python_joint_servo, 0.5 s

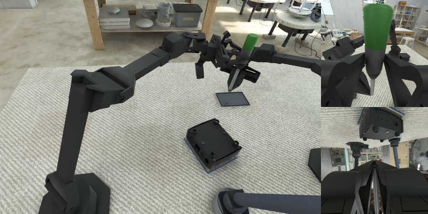R joints 28 37 70 66 104 66, 365 -103 180, -73 61 -31, -65 -76 0, 1. L joints 48 28 62 78 52 98, 358 -95 326, -17 -97 -17, -99 17 1, 32. Camera -121 261 625, 67 -13 -73, -14 -99 5
right.servo_j([0.491, 0.643, 1.230, 1.146, 1.816, 1.155])
right.gripper.move(0.001)
left.servo_j([0.836, 0.497, 1.081, 1.358, 0.914, 1.707])
left.gripper.move(0.032)

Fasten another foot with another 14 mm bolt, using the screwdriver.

right.servo_j([0.491, 0.643, 1.232, 1.134, 1.812, 1.148])
right.gripper.move(0.000)
left.servo_j([0.836, 0.497, 1.080, 1.361, 0.915, 1.707])
left.gripper.move(0.027)
